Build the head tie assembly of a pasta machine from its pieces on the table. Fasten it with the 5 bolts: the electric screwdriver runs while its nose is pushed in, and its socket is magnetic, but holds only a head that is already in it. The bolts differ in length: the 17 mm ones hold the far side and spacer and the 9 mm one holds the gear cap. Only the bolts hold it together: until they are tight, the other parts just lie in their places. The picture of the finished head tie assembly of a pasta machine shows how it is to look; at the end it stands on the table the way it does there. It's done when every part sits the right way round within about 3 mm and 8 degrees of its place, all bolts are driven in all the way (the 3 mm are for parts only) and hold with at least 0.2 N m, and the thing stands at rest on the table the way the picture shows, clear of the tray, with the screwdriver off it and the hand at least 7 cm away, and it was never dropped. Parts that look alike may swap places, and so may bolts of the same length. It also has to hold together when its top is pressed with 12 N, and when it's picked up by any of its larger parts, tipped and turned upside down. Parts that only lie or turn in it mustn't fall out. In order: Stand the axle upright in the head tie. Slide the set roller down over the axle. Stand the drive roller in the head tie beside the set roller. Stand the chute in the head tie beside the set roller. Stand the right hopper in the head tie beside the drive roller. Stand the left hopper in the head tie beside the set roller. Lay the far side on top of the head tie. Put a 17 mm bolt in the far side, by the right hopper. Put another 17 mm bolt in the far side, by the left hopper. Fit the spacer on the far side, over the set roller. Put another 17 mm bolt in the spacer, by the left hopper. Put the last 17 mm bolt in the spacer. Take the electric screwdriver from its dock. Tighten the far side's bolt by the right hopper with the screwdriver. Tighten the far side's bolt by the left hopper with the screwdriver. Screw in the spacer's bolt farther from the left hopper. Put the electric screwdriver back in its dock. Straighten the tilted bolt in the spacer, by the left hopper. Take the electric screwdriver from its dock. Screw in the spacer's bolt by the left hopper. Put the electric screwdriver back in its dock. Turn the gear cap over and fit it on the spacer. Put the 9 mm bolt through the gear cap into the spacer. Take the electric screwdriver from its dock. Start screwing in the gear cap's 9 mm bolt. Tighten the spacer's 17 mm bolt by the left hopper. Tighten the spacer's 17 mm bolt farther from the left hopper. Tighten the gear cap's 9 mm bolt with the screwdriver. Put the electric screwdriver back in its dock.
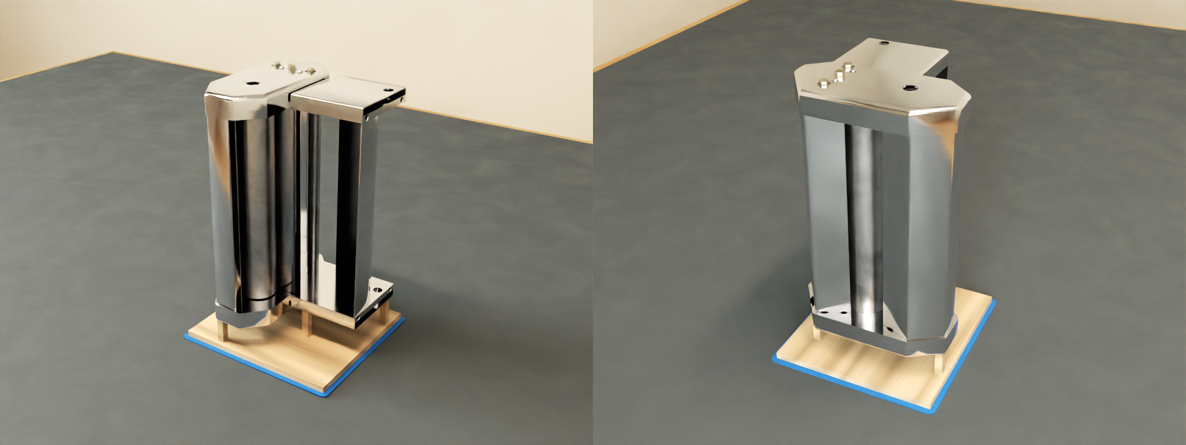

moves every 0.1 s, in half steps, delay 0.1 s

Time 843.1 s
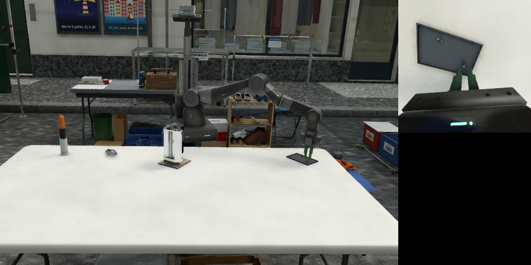C518 R653680706495600493586501449013e588587764

R498508502
R498508500
R498508500
R498508502
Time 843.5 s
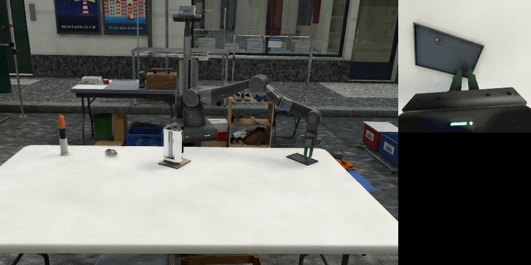C518 R653682706495600493586501449013e588588764

R498508502
R498508502
R498506500
R496502500
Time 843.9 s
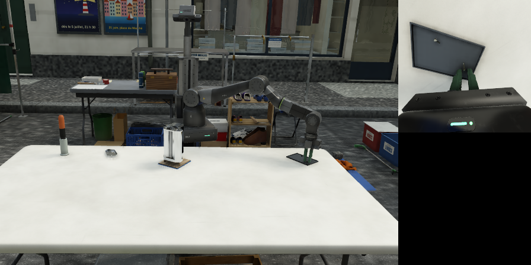C518 R653684706495600493586501449013e589589763

R496502500
hold
R498502502
hold
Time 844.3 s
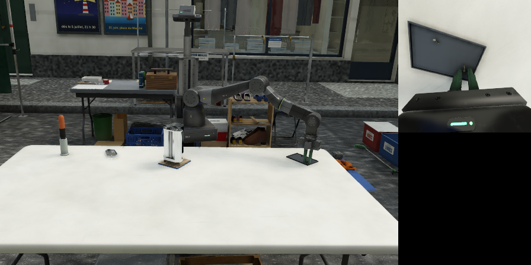C518 R653685706495600493586501449013e589590763

R498502502
hold
R498498502
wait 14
R498498500500494500500
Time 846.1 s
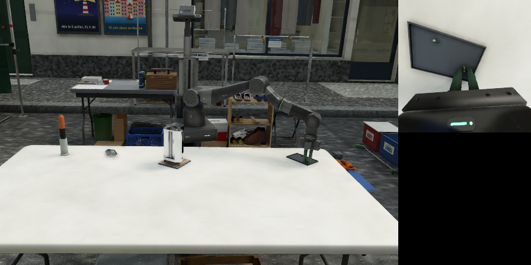C518 R653685706495600493586501449013e589590763

R498498500500488500487
hold
R498498500500496498500
hold
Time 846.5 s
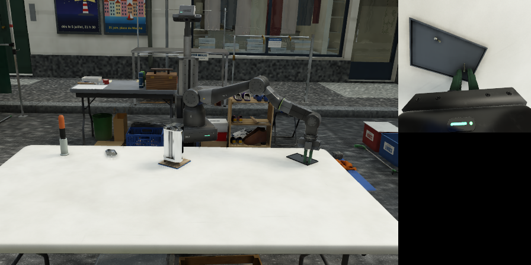C518 R653685706496600493589501454006e589590763

hold
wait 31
R498496502
R498482502
R498464502
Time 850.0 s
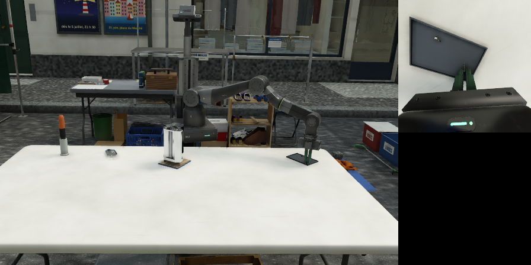C518 R653684706496600493589500454006e588589763

R496458502502508500500
R492464502504518500500
R486472503506524498500
R480474505508530496500
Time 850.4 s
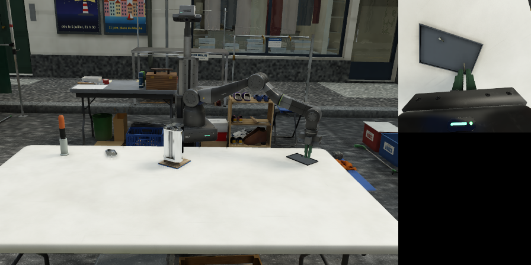C518 R652677706496600495585501447006e587585764

R472472508510534495500
R466474508510536497500
R462474508510536497500
R458476509510534495500
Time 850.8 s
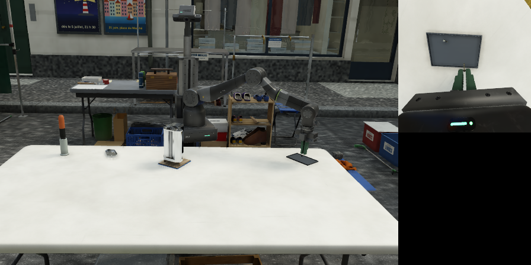C518 R645671708499600504566503425006e582575762

R454476509510534495500
R455478511510536497500
R452478509510536497500
R452476509510536497500
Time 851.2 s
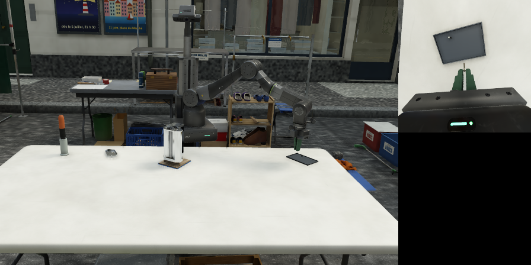C518 R637667709503599510546507412006e576567761

R450476509510534497500
R448478509510534497500
R446478509510536497500
R444478507510536497500
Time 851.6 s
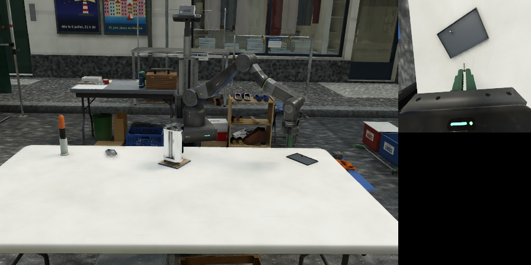C518 R626663711509598515522513403006e568557761

R444478509510534497500
R446480509510534495500
R447480511510536497500
R444478509510536497500
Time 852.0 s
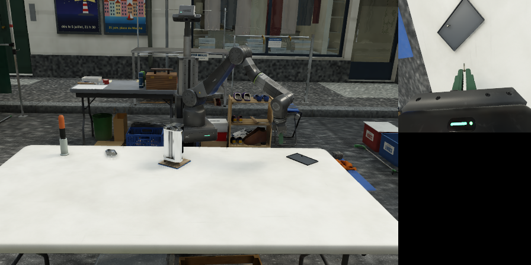C518 R615659713516597519496520402006e559548761

R444478509510534497500
R442480508512534497500
R444480507512534497500
R444480507510534495500
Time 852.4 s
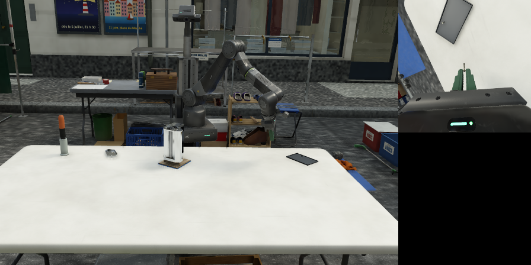C518 R603655715523595522471528409006e550540762

R442480508510534495500
R440480508512536497500
R442480508512536497500
R442480508512534497500
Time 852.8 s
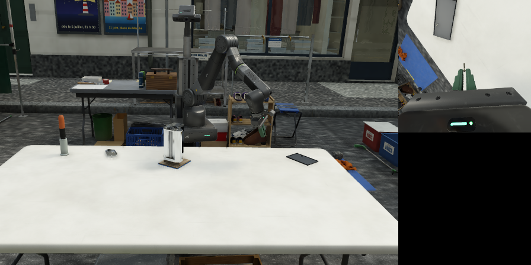C518 R591651716532592522448536422006e540533763

R442482508512534495500
R442482508512534495500
R442482508512534495500
R442480508512534495500
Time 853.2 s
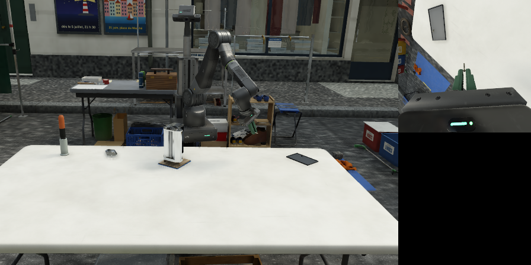C518 R579647717541589520432544442006e530528765

R440480506512534495500
R440482506512534495500
R440484508514534495500
R440482508514534495500
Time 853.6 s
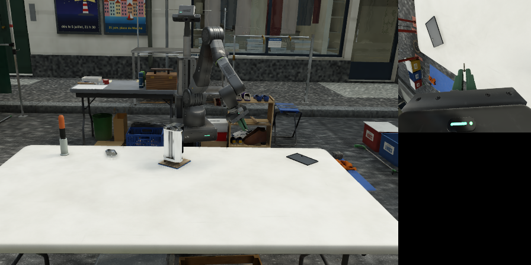C518 R564643719550585516421552469006e518522769

R442482508512534495500
R442482506512532495500
R442484506514532495500
R440484506514534493500
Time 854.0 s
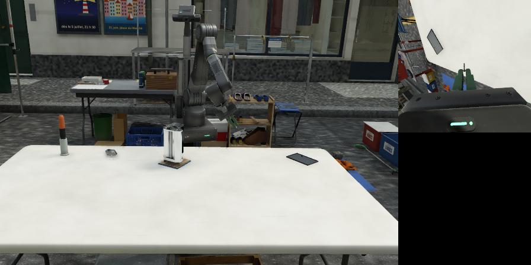C518 R553639720556582511418557491006e512520773

R440484506512534493500
R442484504512534493500
R444484503514534493500
R442486504514532493500
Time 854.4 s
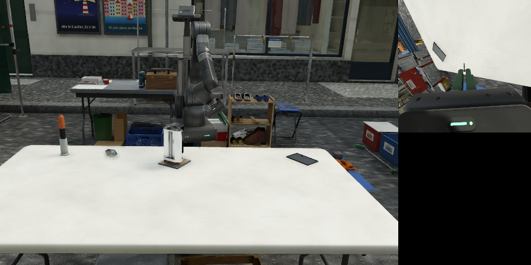C518 R541636720562578504423561518006e504517777

R442486504513532491500
R442484504513534491500
R444484503513534491500
R444486503511532491500
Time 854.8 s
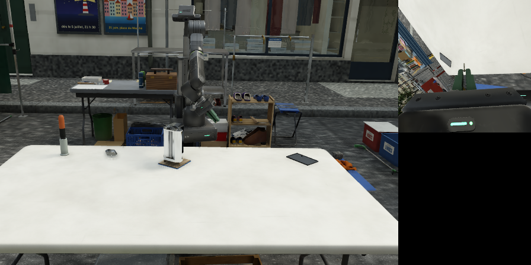C518 R527632721567574494436562546006e497516782

R444488503511532491500
R444486503513532489500
R444486501513532489500
R444488501513532489500
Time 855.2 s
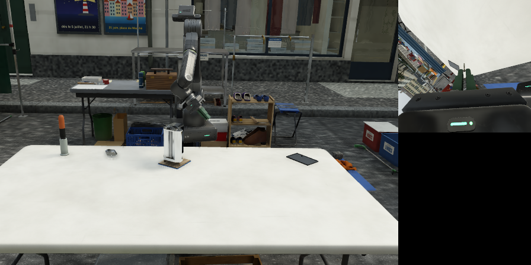C518 R516630721570570485452562563006e493515785

R444488503513532489500
R446488501511532489500
R446488501511532487500
R444488501511532487500
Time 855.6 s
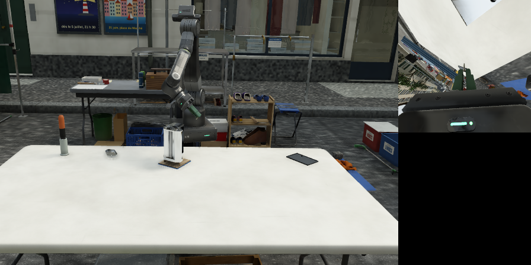C518 R503627721571565474475558578006e489514788

R446488501513532487500
R448488499513532487500
R448488499511532485500
R448490499509532485500
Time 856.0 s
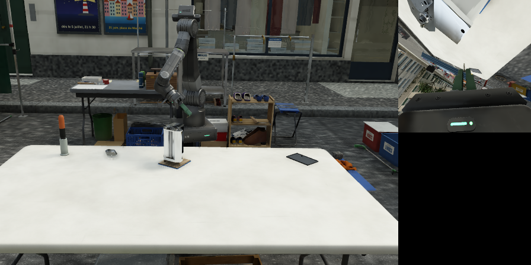C518 R490624721570560461504550586006e484514790

R450490497511532485500
R452490497511532485500
R452490497509532483500
R452492497509532483500
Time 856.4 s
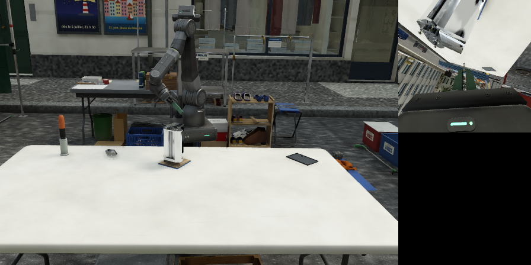C518 R480622721566556451527543586006e482515791

R454494497509532483500
R456494497509530483500
R460494495509530481500
R462496494509530481500
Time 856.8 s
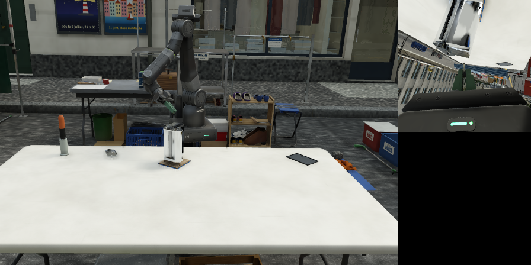C518 R470621720561552440552531579006e478515791

R464498494507532482500
R468498494507532482500
R473500492507530482500
R477502489507528484500
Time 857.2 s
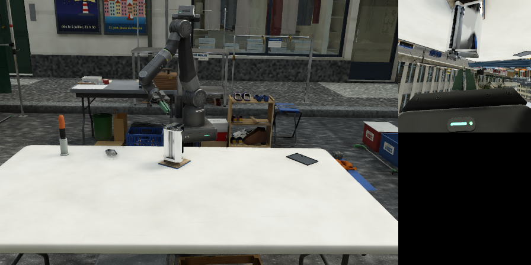C518 R462621718553547429573518566006e475516792

R485506489505526484500
R495506490503522486500
R501510488501516490500
R507514486502508494500
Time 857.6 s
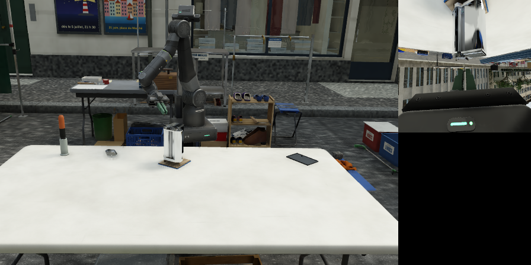C518 R459622716545544422585506552006e473516791

R507512490
R506504496500502500500
hold
hold
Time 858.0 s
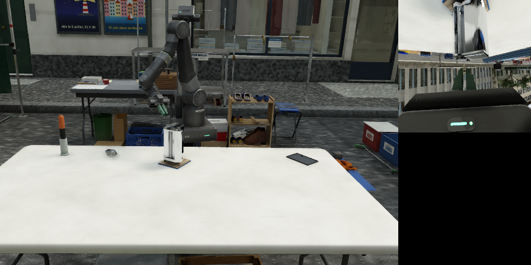C518 R460624714543544421587505550006e472517789

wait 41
R504500496
R511498483496500498500
R518496473490498495500
R520496467481498489500
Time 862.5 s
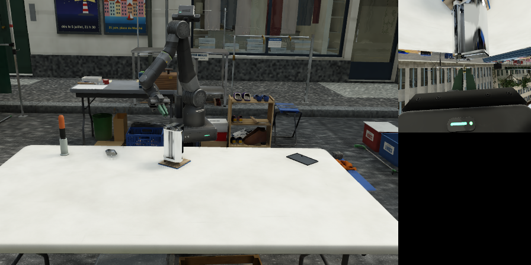C518 R461624712543543421587505550006e472517789

R520496467473500486500
R518496473471500484500
R515498477471498484500
R513504479475498486500
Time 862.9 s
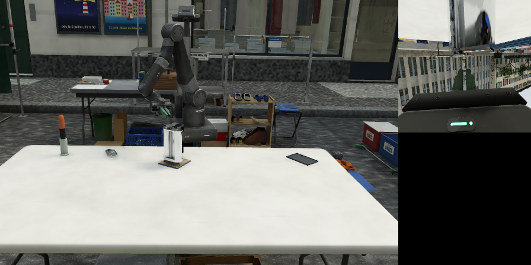C518 R464623705547524415587505550006e463522780

R511512481481500489500
R509518489490500495500
R508518498
R504510500
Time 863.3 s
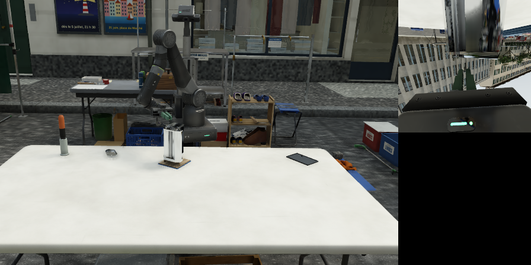C518 R466626701549508413587505549006e453529771

hold
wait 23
R502500502
R502502502
R502504500
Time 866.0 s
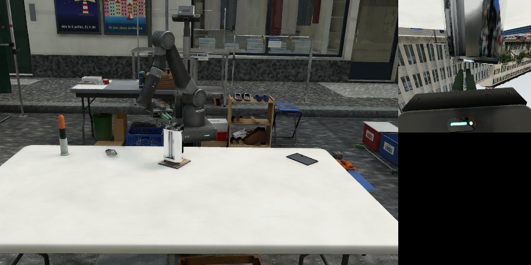C518 R467627701549508413587505549006e452530769

R502504500
hold
R502502502
R502504502
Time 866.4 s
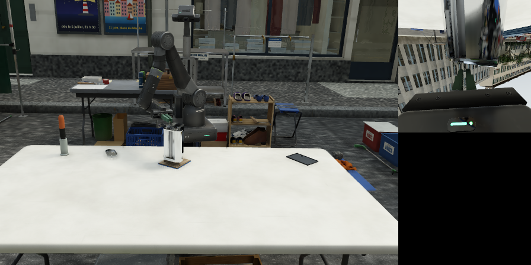C518 R467628701549508413587505549006e452531769

R502504502
R502504500
R504504500
R504504500
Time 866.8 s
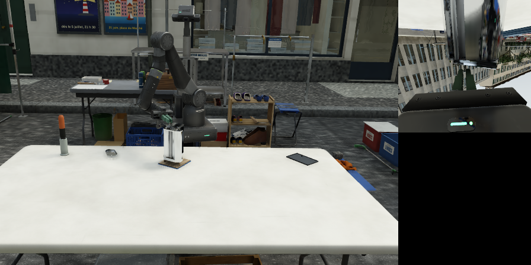C518 R467629701549508413587505549006e451532768

R502504502
R502504502
R502504502
R502504500
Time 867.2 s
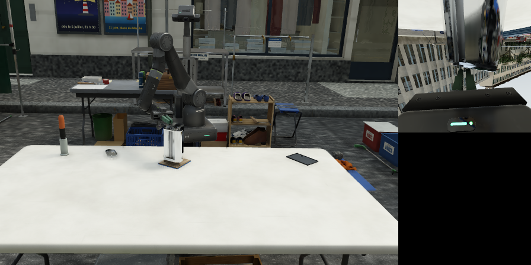C518 R467630701549508413587505549006e450533767

hold
R502502502
R502504502
R502500502
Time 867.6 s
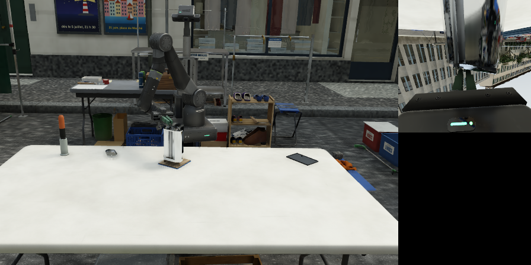C518 R467631701549508413587505549006e449533766

hold
hold
hold
hold
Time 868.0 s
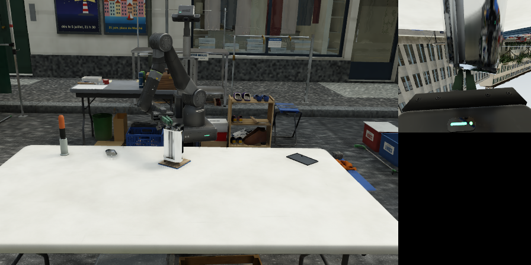C518 R467631701549508413587505549006e449533766

hold
hold
hold
hold
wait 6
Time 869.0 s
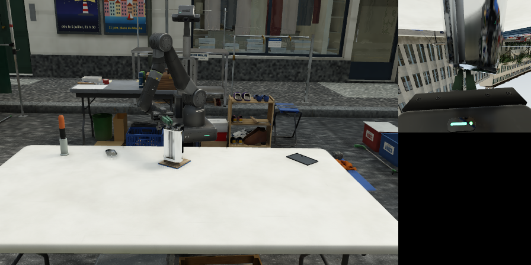C518 R467631701549508413587505549006e449533766

hold
hold
hold
hold
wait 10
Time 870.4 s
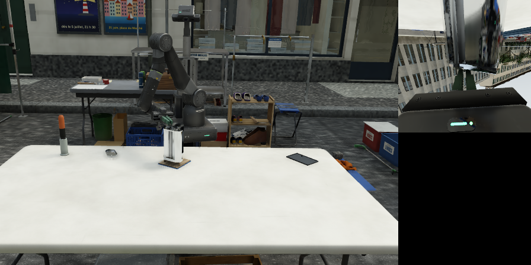C518 R467631701549508413587505549006e449533766

R500500502502502500500
R502500502
hold
hold
R502500504
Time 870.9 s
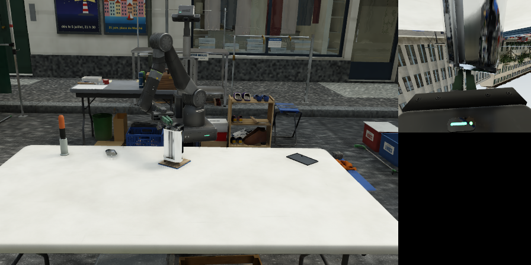C518 R467631701548509413587505548006e450533767

hold
R500500504
R500500502
hold
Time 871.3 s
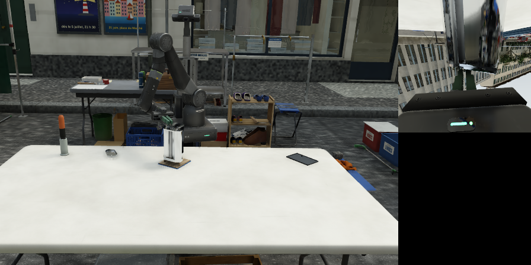C518 R467631701548508413587505548006e450533767

hold
R500502500
R500500500
R502500502
